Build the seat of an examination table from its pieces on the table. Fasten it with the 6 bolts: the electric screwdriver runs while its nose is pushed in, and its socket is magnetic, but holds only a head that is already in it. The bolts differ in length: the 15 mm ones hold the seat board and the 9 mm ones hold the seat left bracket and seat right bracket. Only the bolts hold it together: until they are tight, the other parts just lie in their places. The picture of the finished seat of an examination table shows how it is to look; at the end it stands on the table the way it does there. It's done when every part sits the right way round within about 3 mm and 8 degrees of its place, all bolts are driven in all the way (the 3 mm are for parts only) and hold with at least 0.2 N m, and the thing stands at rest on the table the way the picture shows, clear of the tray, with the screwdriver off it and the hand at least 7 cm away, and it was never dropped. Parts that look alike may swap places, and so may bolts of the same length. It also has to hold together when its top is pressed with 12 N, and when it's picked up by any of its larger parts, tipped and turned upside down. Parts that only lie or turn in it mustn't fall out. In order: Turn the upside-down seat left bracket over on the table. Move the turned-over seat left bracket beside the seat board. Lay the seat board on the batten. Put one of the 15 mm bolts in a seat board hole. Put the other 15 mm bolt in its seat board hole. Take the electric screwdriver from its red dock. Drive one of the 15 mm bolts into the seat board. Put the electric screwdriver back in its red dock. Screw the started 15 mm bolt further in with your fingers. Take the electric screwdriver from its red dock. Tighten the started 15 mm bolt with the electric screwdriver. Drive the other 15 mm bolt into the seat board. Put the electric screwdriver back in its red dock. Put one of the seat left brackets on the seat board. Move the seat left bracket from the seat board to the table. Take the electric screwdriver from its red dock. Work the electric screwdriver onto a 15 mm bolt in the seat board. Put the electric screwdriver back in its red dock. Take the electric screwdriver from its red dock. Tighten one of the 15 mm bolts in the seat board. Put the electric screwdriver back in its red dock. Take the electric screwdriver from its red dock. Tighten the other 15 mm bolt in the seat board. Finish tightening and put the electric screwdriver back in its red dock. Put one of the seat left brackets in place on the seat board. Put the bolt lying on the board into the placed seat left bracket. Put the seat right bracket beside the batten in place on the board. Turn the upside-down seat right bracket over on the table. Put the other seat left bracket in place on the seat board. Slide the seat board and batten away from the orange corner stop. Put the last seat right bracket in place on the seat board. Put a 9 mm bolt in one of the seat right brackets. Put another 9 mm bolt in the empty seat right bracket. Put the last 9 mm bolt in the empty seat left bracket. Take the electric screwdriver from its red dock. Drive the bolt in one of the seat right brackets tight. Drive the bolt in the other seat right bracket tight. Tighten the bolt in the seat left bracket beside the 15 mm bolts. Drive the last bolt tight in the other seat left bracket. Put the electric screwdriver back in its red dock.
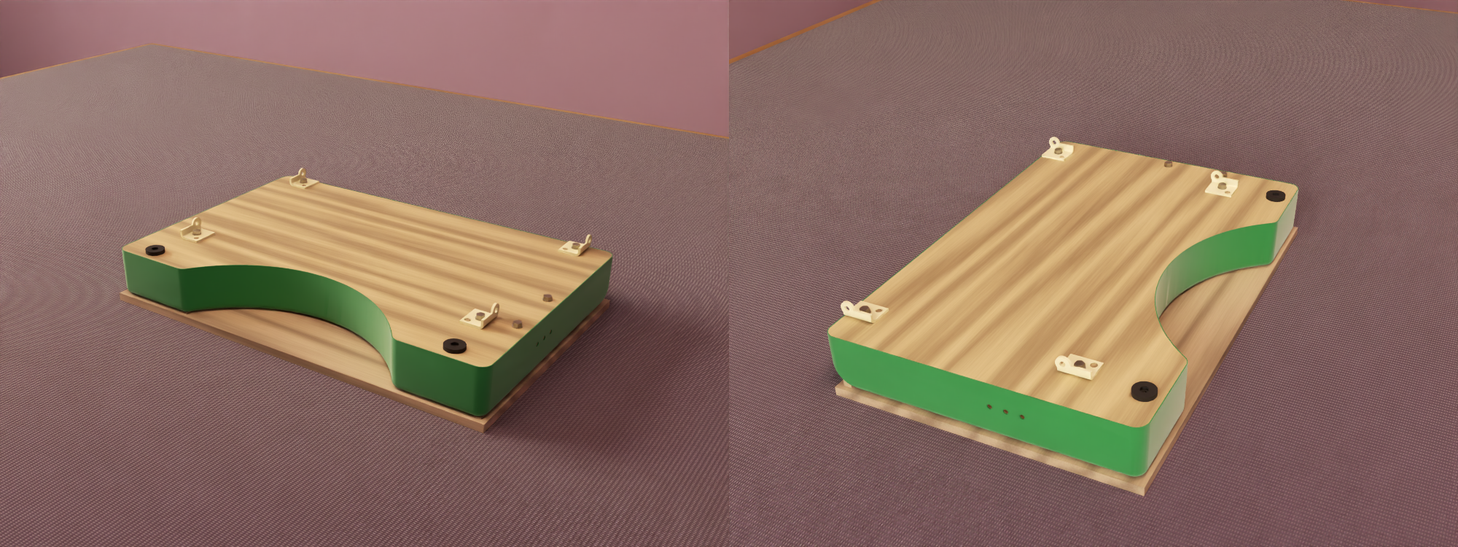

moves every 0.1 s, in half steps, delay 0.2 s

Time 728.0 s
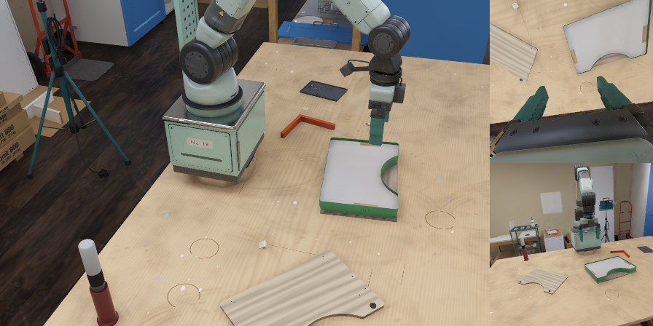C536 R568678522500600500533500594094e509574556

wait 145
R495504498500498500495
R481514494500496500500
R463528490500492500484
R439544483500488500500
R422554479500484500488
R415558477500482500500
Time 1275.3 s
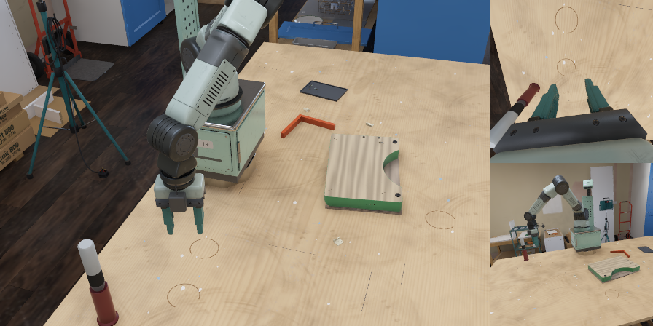C536 R453698464500600500600500493051e497593516

R406458463498522501500e453518468
R405456464500522500500
R405458464500522500500
R405458466500524500500
R414464467500520500500
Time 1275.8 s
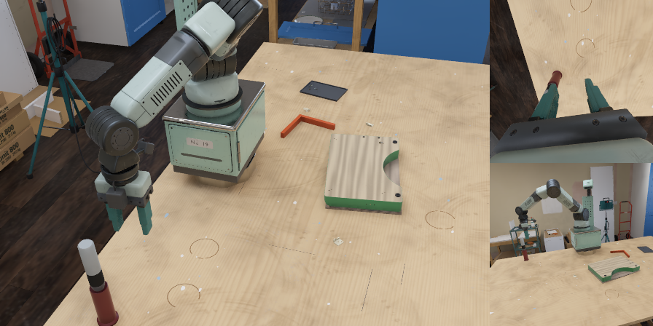C536 R428686455500600500596500474051e483598507

R421470468498518501500
R450492477498512501500
R472512487500508500500
R489518493
hold
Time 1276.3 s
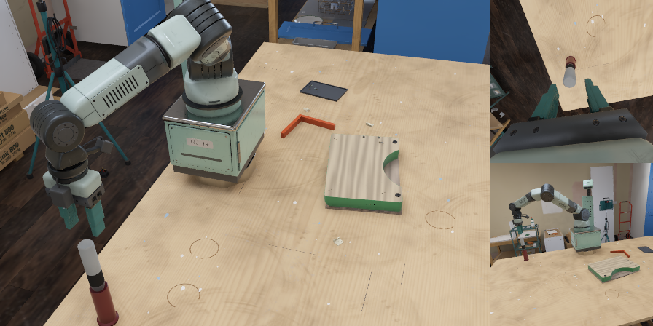C536 R412682449500600500592500461051e470603502

hold
hold
hold
hold
hold
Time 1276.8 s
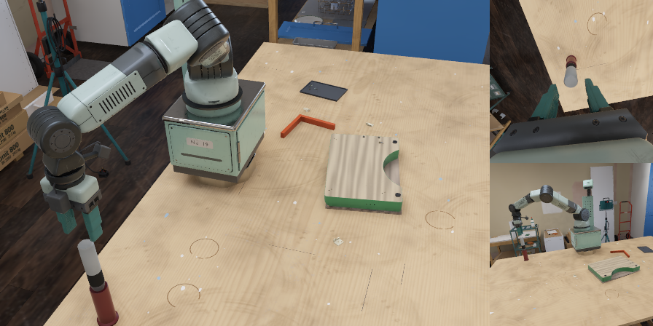C536 R411683448500600500592500460051e470604501

hold
hold
hold
hold
hold
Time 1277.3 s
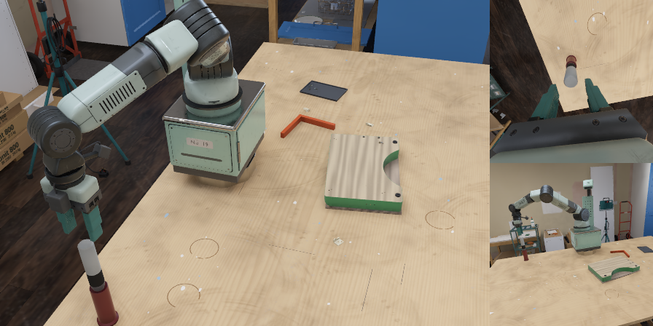C536 R411683448500600500592500461051e470604501

hold
hold
hold
hold
hold
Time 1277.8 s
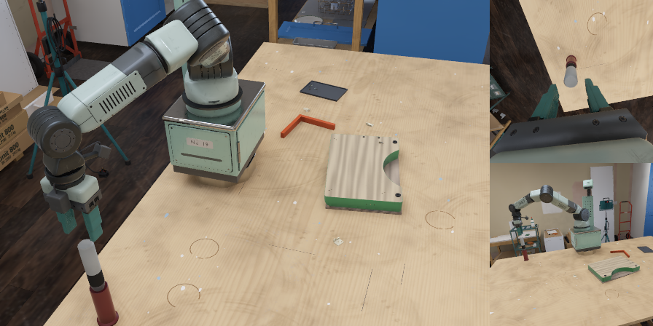C536 R411683448500600500592500461051e470604501

hold
hold
hold
hold
hold
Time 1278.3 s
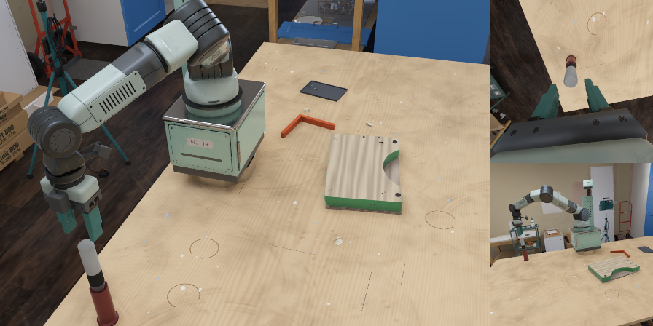C536 R411683448500600500592500461051e470604501

hold
hold
hold
hold
hold
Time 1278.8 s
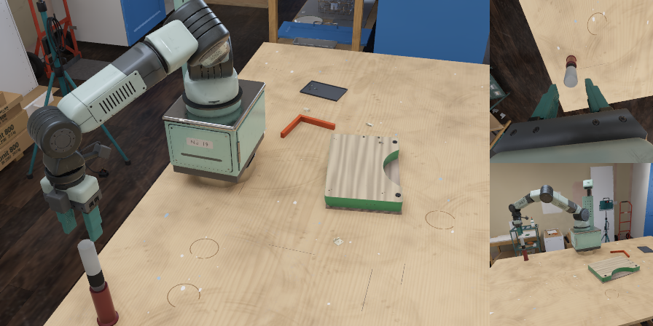C536 R411683448500600500592500461051e470604501

hold
R500500500500500500497
R500512500500500500507
R499534498
R497556499e503528484
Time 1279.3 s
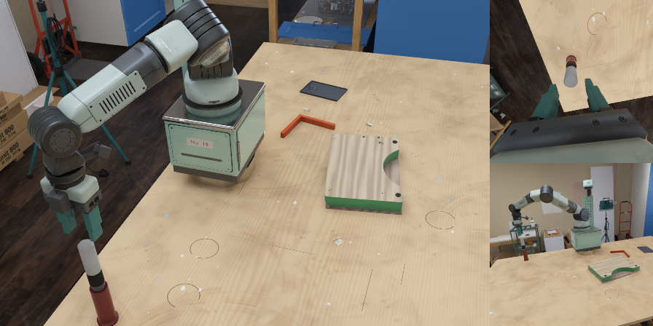C536 R411684448500600500592500461049e470604501

R496570501
R496576501
R498574501
R498564501
R500550500
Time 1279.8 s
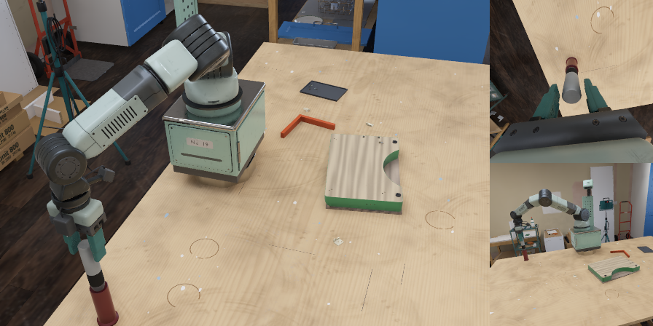C536 R410700448500600500592500460048e469612497

R500528500
R500512500
hold
R500500500498500501460
R502500499500500500460
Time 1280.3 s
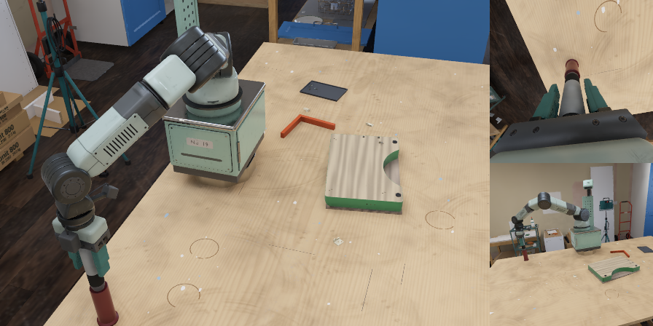C536 R410708448500600500592500461048e468616495

R502500499500500500460
R500500500500500500460
R498500501500500500467
hold
hold
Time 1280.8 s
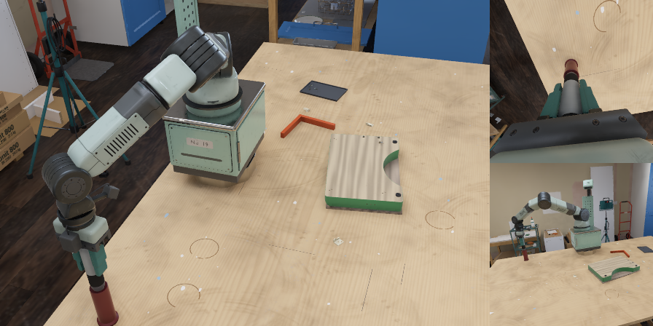C536 R411708448500600500592500461032e468615495

hold
hold
hold
hold
hold
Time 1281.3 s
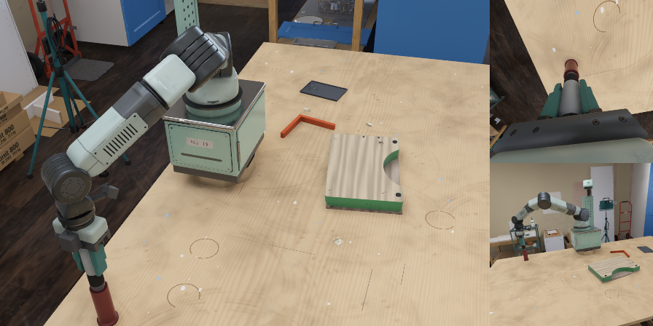C536 R411708448501600500592499461032e468615495

hold
hold
hold
hold
hold
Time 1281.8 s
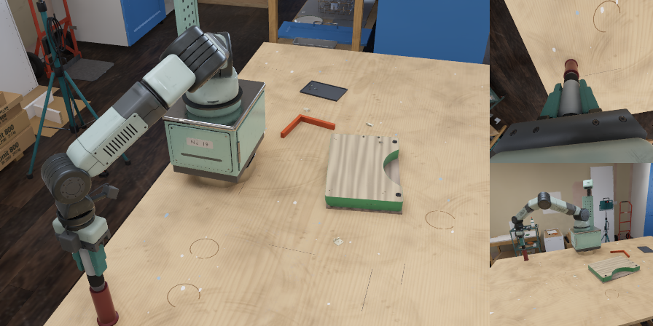C536 R411708448501600500592499461032e468615495

hold
hold
hold
hold
hold
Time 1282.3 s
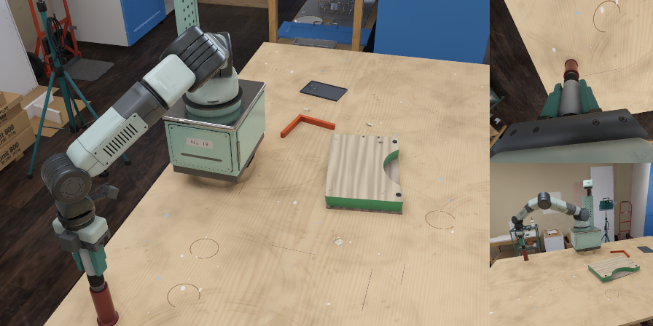C536 R411708448501600500592499461032e468615495

hold
hold
hold
hold
hold
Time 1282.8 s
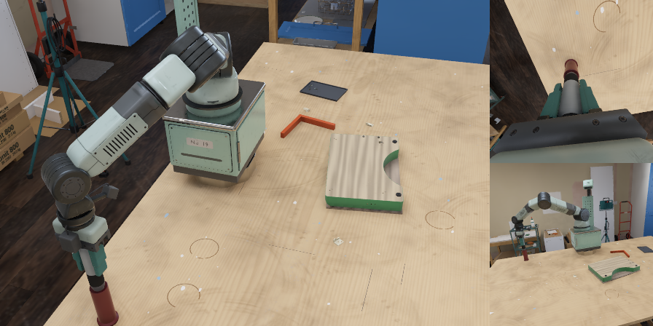C536 R411708448501600500592499461032e468615495

hold
hold
hold
hold
hold
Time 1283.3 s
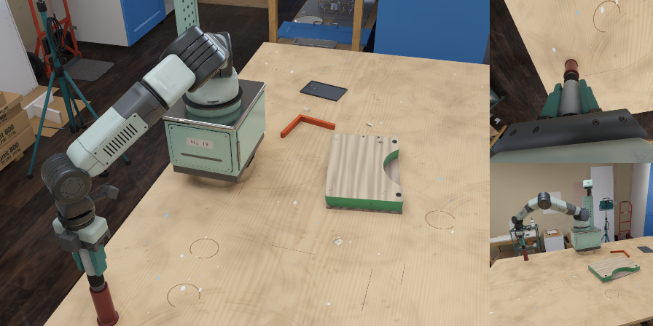C536 R411708448501600500592499461032e468615495

hold
hold
hold
hold
hold
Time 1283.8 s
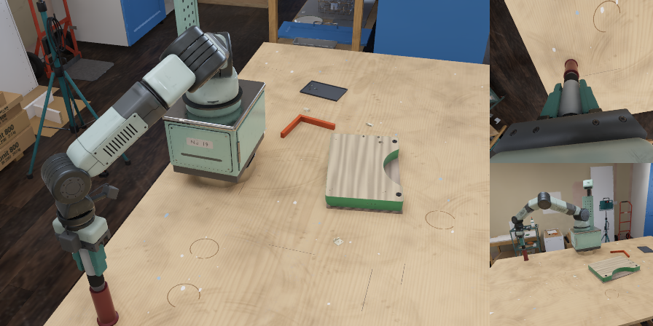C536 R411708448501600500592499461032e468615495

hold
hold
hold
hold
hold
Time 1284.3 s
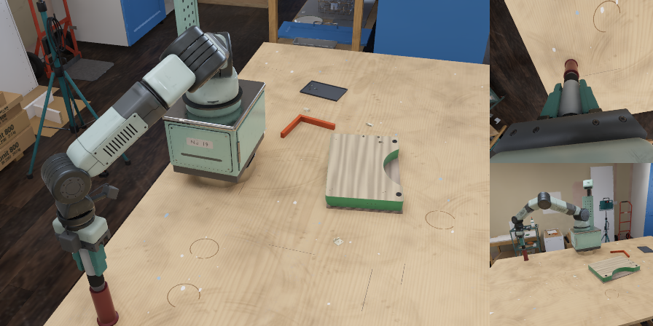C536 R411708448501600500592499461032e468615495

hold
hold
hold
hold
hold
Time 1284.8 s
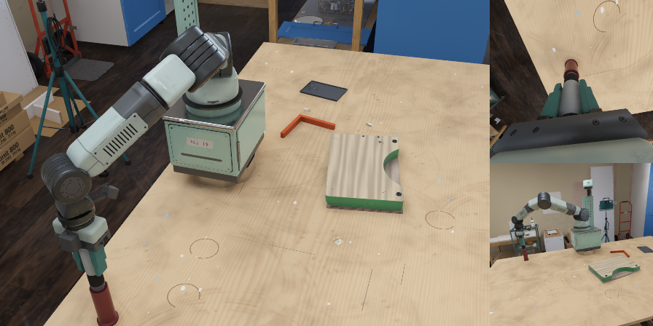C536 R411708448501600500592499461032e468615495

hold
hold
hold
hold
hold
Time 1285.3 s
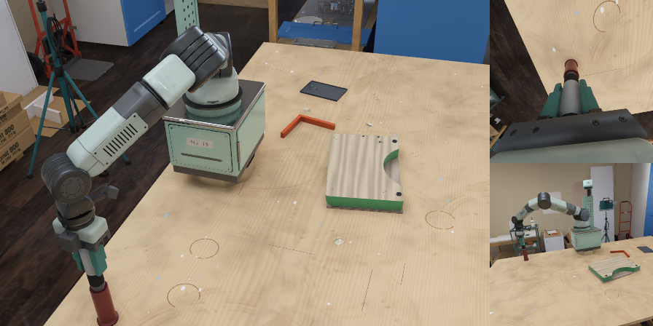C536 R411708448501600500592499461032e468615495

hold
hold
hold
hold
hold
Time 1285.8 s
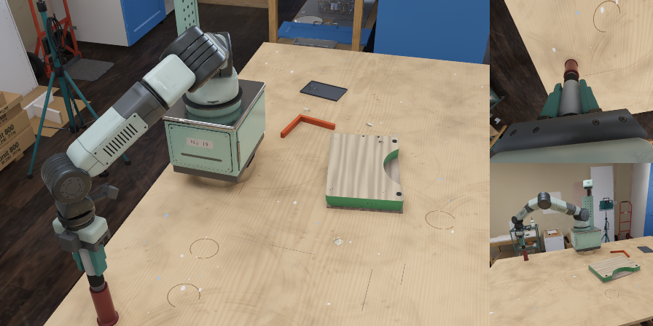C536 R411708448501600500592499461032e468615495

hold
hold
hold
hold
hold
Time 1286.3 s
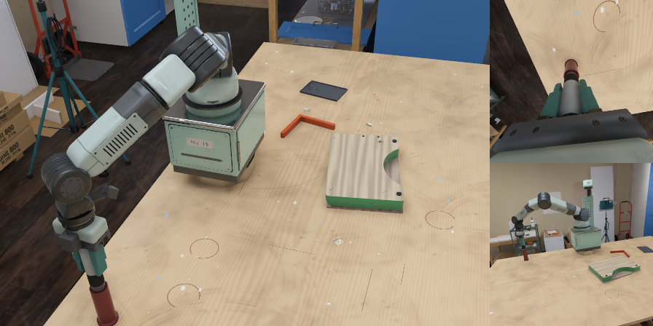C536 R411708448501600500592499461032e468615495

hold
hold
hold
hold
hold
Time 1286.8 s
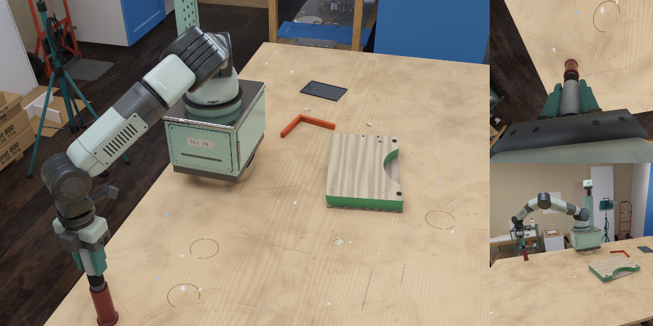C536 R411708448501600500592499461032e468615495

hold
hold
hold
hold
hold
